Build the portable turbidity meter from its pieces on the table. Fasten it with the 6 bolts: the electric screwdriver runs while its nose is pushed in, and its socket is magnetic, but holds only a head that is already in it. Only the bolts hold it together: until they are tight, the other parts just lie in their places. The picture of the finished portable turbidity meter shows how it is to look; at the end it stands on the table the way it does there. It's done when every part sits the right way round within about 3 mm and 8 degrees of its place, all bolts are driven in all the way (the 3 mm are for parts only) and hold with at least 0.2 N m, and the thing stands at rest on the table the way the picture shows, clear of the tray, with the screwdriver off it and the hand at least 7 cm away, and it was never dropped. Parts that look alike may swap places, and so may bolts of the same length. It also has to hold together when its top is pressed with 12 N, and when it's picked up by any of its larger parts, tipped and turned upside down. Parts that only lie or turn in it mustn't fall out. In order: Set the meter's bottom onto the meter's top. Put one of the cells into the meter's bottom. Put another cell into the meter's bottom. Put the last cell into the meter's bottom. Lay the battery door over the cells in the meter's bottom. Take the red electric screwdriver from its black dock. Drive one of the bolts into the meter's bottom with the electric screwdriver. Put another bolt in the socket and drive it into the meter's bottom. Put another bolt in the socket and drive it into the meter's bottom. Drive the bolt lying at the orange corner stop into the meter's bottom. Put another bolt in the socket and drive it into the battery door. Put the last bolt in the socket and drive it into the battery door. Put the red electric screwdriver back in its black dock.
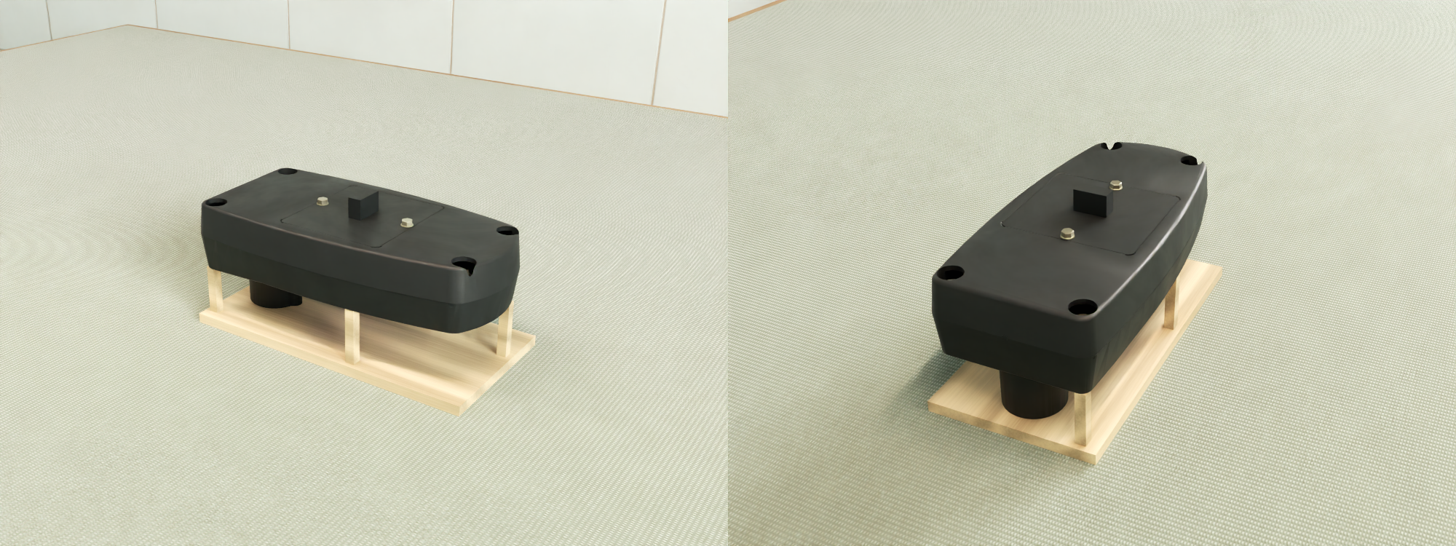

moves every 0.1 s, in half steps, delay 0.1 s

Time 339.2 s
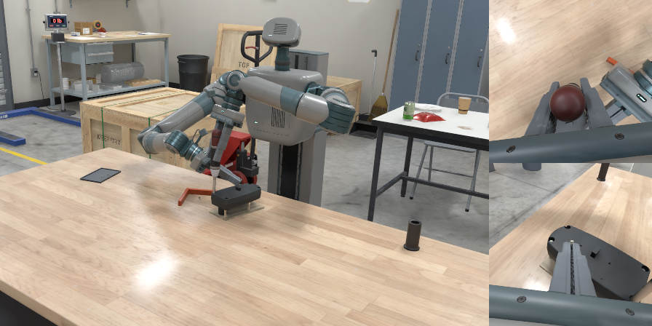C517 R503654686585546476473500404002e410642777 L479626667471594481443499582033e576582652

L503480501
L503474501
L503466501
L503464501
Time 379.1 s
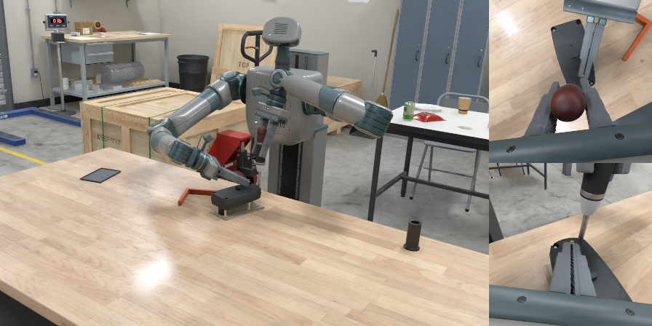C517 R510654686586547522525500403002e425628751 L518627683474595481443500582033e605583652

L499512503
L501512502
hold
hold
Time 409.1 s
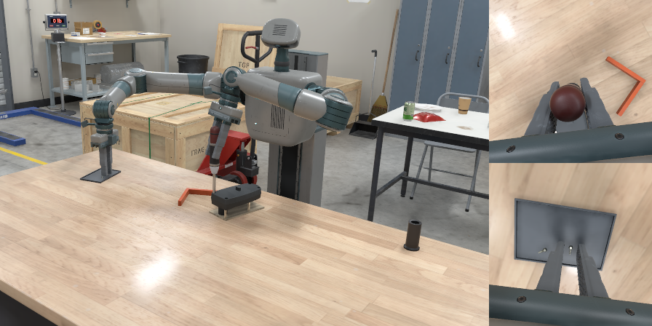C517 R367674754500600500533500594011e384591837 L479624667474595482443500582033e575580652

hold
hold
hold
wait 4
Re500542500
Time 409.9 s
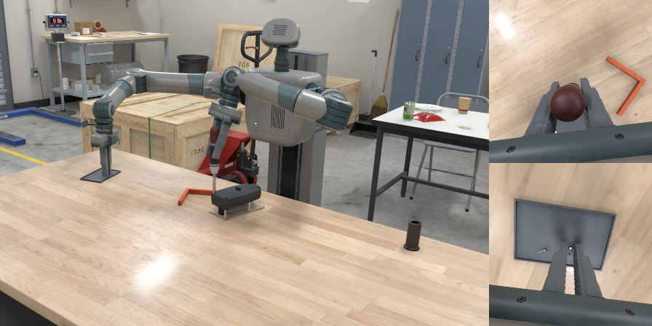C517 R367674755500600500533500594011e384591837 L479624667474595482443500582033e575580652

Le496502500
Re501534497
hold
hold
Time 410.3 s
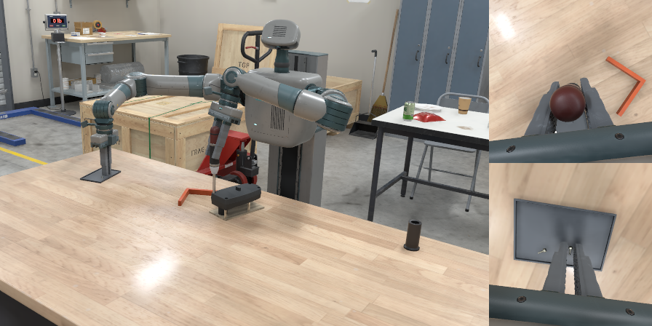C517 R367674755500600500533500594011e384596838 L478624667474595482443501582033e575579652

hold
R504498499
R510496498499500498500
R516496496499498496500
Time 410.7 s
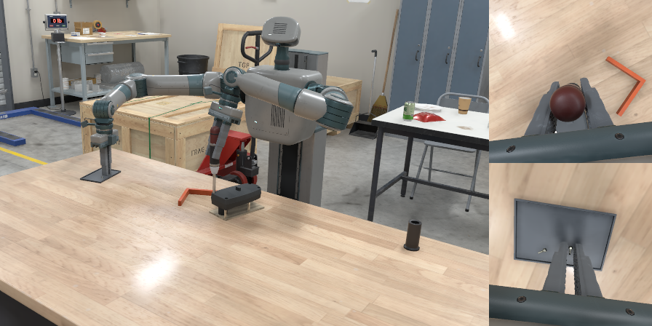C517 R367674754500600500533500594011e384596838 L479624667474595482443500582033e575579652

R516498496498498494500
R514500497
R510500498499498496500
hold
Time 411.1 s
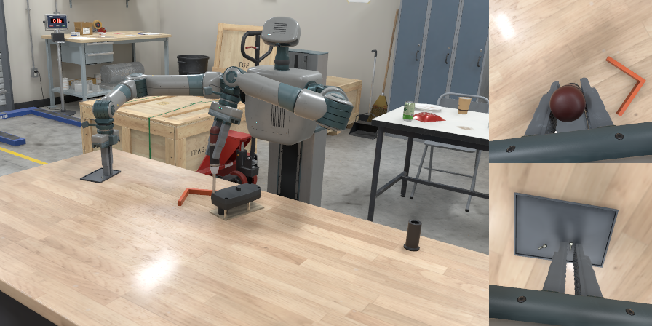C517 R369674754503600499532500595011e384596838 L479624667474595482443500582033e575579652

hold
hold
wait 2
Re500516496
hold
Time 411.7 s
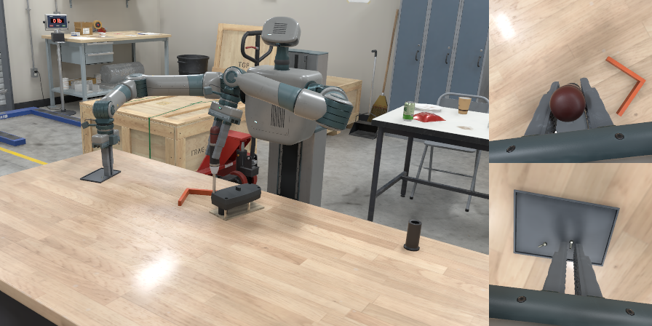C517 R369674754504600499532500595011e384597838 L479624667474595482443500582033e575579652

hold
hold
R503498501500500500489
hold
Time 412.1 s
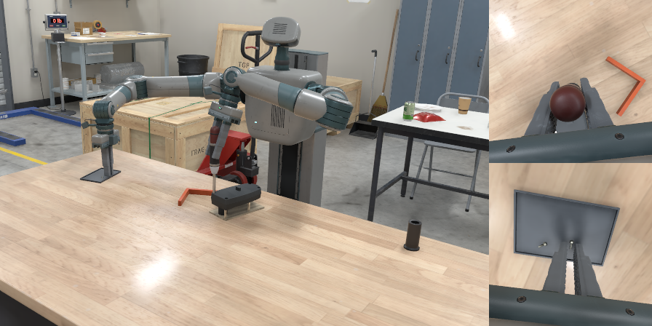C517 R369674754504600499532500595002e385598838 L479624667474595482443500582033e575579652

hold
hold
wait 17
R503480501 L503498501
R502452499 L503502501
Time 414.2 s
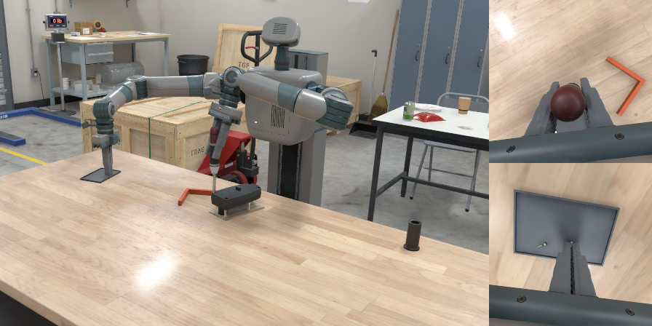C517 R369674754504600499532500595002e385598838 L479624667474595482443500582033e575579652

R512418493497494499500 L505506502
R530392482495484498500 L505510502
R558392467487466494500 L504510500
R587410452481446488500 L504516500
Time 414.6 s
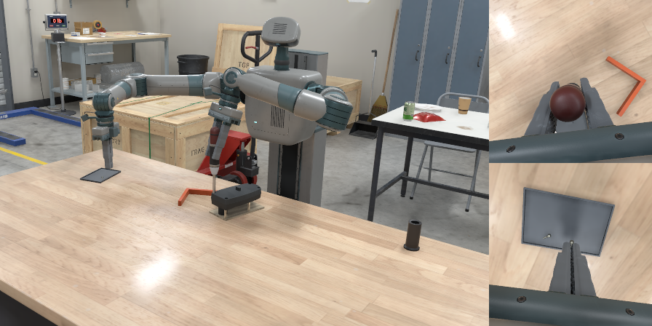C517 R371662752505600497527501596002e384594838 L479625667474595481443501582033e575580652

R608438440475430486500
R621458430469422486500 L504514499
R628470426465420487500
R632472426460418490500
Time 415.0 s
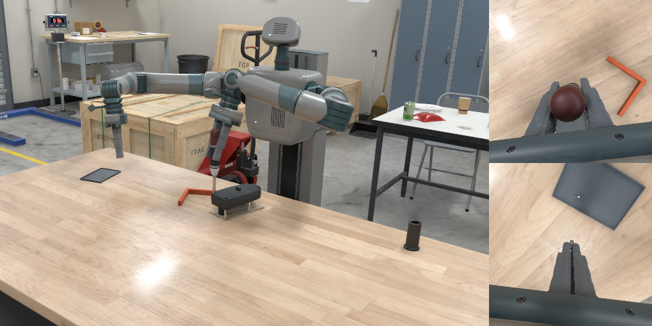C517 R391651741516598485484517597002e384594836 L479626667474595482443500582033e575581652

R632474426459418492500
R632474426456420495500
R633476422452422499500
R634476419449424500500e500524461
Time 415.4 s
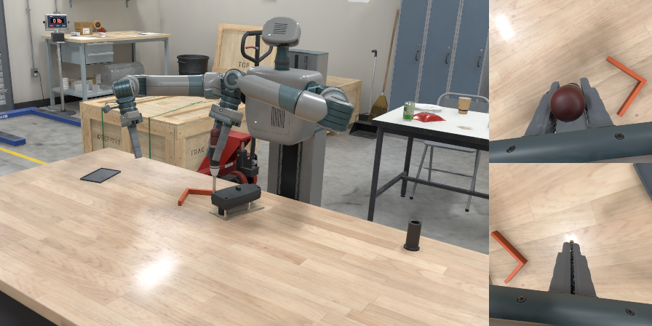C517 R409648731527593474449536578002e384597831 L479626667473595482443500582033e575581652

R634478419446426503500 L504512500
R630476421445428506500
R629478423441430507500 L503512501
R628478426440432510500 L502512499
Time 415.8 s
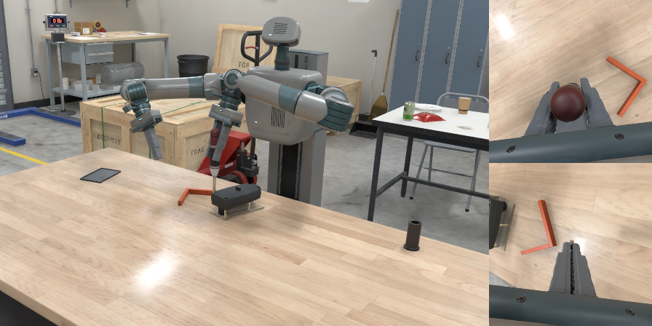C517 R431644718538584462423552537002e384602824 L479626667473595482443500582033e575581652

R628478426437434513500 L502514499
R628476426435436516500e511542438
R627472424432440519500
R630470425432442519500
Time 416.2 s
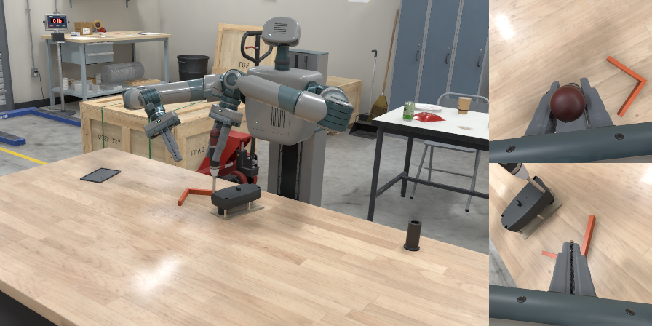C517 R451641705549572451414549487002e386608814 L479626667474595482443500582033e575581652

R629470423431446522500
R627472424429450523500
R621482424434458523500 L503514501
R612500428439464521500e539554421
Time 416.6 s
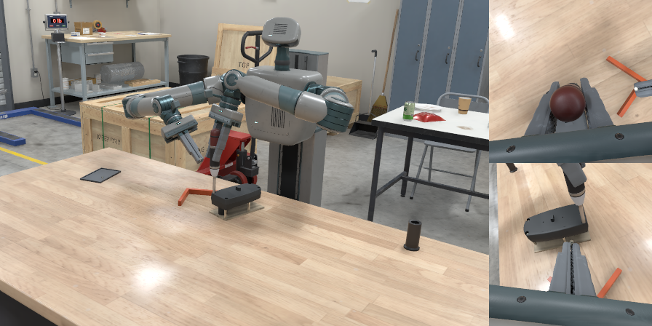C517 R472637693557558442420525446002e390617800 L479626667474595482443500582033e575581652

R601524434453474516500
R586546440468482510500 L504514500
R570564443
R561574447493496503500
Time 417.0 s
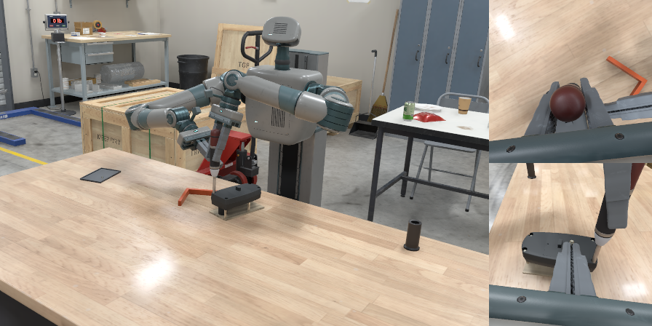C517 R488641682562548438428502430002e397626789 L479626667473595481443500582033e575581652

R546572457 L503514501
R532560473
R517544487
R507530495 L501516502
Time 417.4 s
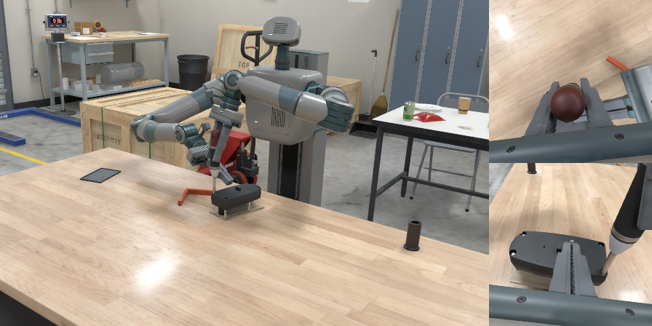C517 R495652675562547437429500430002e403633784 L479627667473595482443500582033e575581652

R503518501
hold
R501510502
L502514499
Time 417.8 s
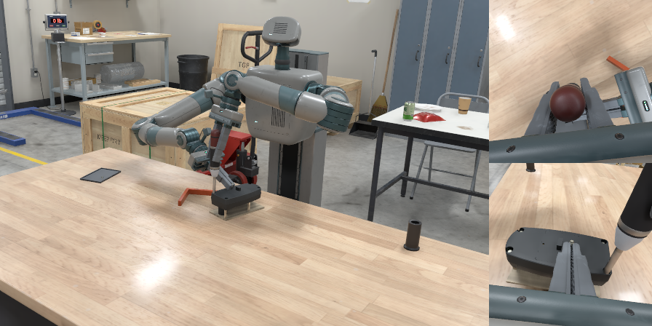C517 R496654675562546437429500430002e403635784 L479627667473595481443500582033e575581652

hold
hold
hold
hold
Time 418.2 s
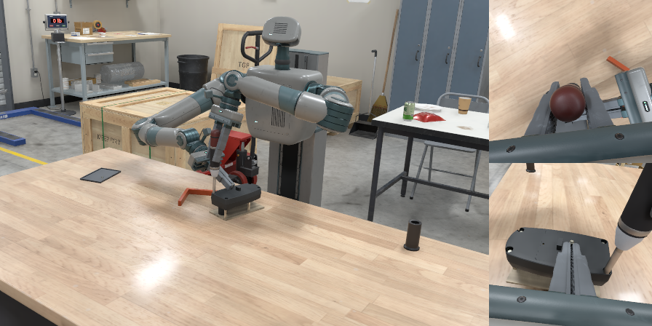C517 R496654675562546437429500430002e403635784 L479627667473595481443500582033e575581652

hold
hold
hold
hold
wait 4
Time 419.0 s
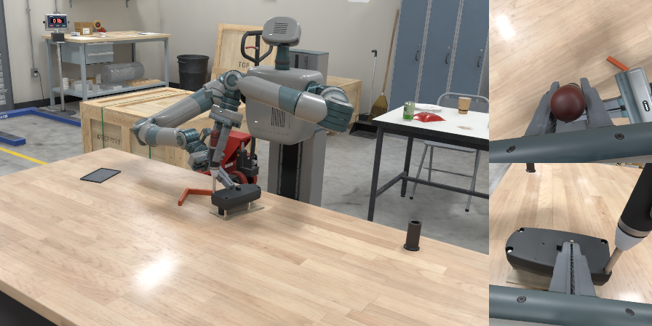C517 R496654675562546437429500430002e403635784 L479627667473595481443500582033e575581652

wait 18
L503510501
L502504499
L502494499
L503484501
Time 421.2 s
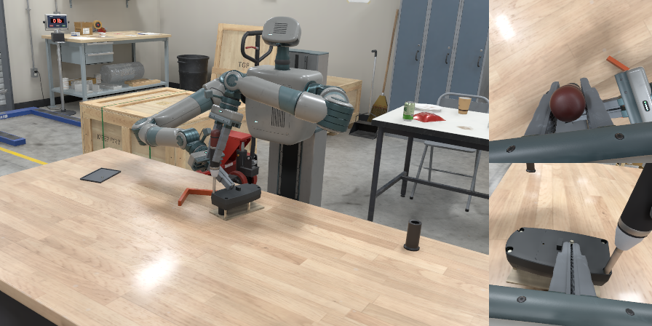C517 R496654675563546437429500430002e403635784 L479626667474595482443500582033e575581652

L503478501
L503472503
R501504502 L504456505
R501492502 L506442511
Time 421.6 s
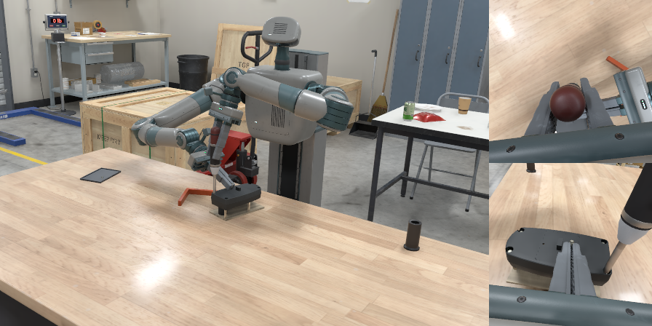C517 R496654675563546437429500430002e403635784 L479623667474595482443501582033e575578652

R500472506500502500500e493482498 L508426514
R496444517493502494500 L510404520
R486416531484500485500 L509388524
R476402550470500473500 L509380529
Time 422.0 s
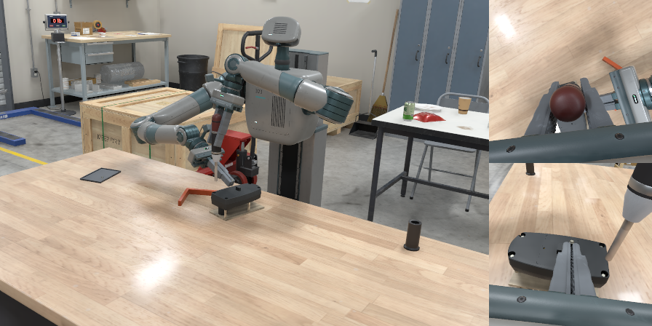C517 R494645677564541435428500430002e401632786 L480607669474595482443500582033e574570653

R469402559463500465500 L507378529
R469412559465500464500 L508378533e495408527
R473430547472500470500 L515384539e503404531
R485456529 L522402554
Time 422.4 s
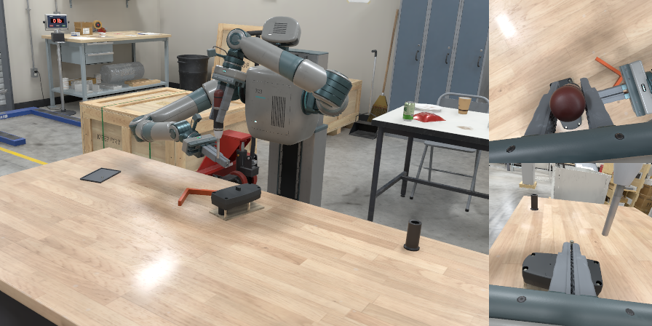C517 R490632685569518430428501430002e397636802 L481590674474595482443501582033e573556657

R495478515490500491500 L527434565e513424529
L527482565e518448519
L524520553
L518536532
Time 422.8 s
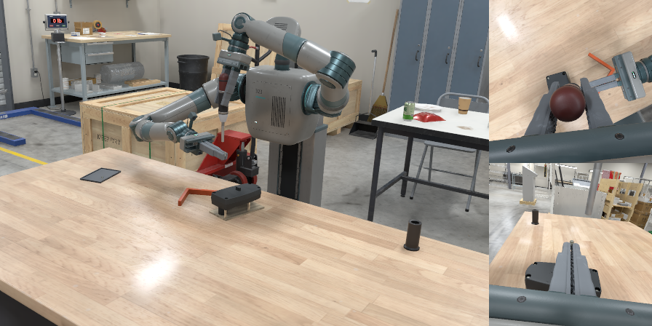C517 R489630687569512429429500430002e397636805 L485584684474595481443501582033e575546661

L510534515
L506520504
R503498501 L503508503
L503500503
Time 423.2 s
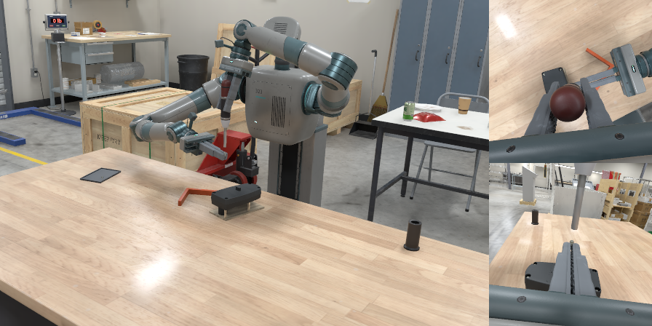C517 R489630687569512429428501430002e397636805 L486589685474595482443501582033e576548660

hold
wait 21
L501498502
L501504502
L501510504
